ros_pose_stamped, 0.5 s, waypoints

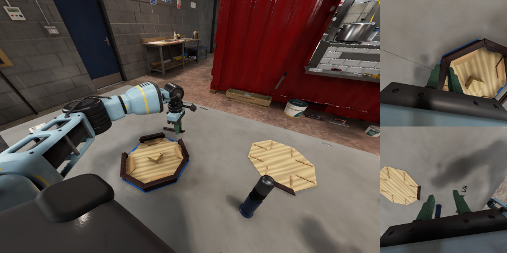R 467 -335 272, 1 10 -99, -90 -43 -5, 45. L 611 359 98, 0 -6 -100, -98 -20 2, 20. Base. Head 31 38. Camera 199 44 531, 67 40 -62, 51 -86 0
right_pose: {position: {x: 0.4670, y: -0.3346, z: 0.2721}, orientation: {x: -0.844, y: 0.534, z: 0.025, w: 0.045}}
right_gripper: {position: 0.0451}
left_pose: {position: {x: 0.6107, y: 0.3586, z: 0.0983}, orientation: {x: 0.775, y: -0.631, z: 0.018, w: 0.025}}
left_gripper: {position: 0.0204}
base: {forward: 0.0000, left: 0.0000, turn_left: 0.000}
head: {pan: 0.534, tilt: 0.671}

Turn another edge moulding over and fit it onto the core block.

right_pose: {position: {x: 0.4461, y: -0.3725, z: 0.2574}, orientation: {x: -0.800, y: 0.600, z: 0.002, w: -0.001}}
left_pose: {position: {x: 0.6099, y: 0.3767, z: 0.0572}, orientation: {x: 0.740, y: -0.672, z: 0.004, w: 0.001}}
left_gripper: {position: 0.0125}
base: {forward: 0.0001, left: -0.0001, turn_left: 0.000}
head: {pan: 0.530, tilt: 0.672}
